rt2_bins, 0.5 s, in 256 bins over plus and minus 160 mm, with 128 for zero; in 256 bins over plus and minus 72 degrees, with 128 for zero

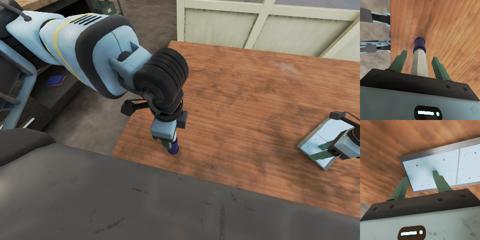R 453 -474 783, -2 3 -100, 71 -70 -3, 64. L 349 79 899, 0 0 -100, 100 2 0, 66. Base. Camera 200 15 1238, 51 12 -85, 22 -97 0

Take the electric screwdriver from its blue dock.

0 128 128 128 128 128 128 107 128 128 124 128 128 128 196 128 128 128
